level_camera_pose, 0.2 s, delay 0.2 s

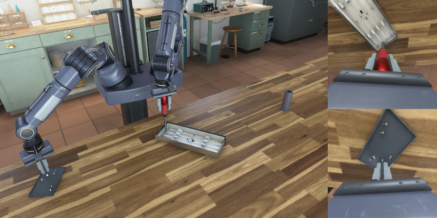R -536 712 706, -3 100 4, -75 0 -66, 7. L -31 589 957, -1 100 5, -95 0 -31, 35. Base. Camera 742, -3 53 85, 100 6 0
R366678427497600504425500434007 L492647489499600505405500469035 B500500500

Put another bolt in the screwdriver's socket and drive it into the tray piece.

R366678427497600504425500434008 L492647489498600505405500469025
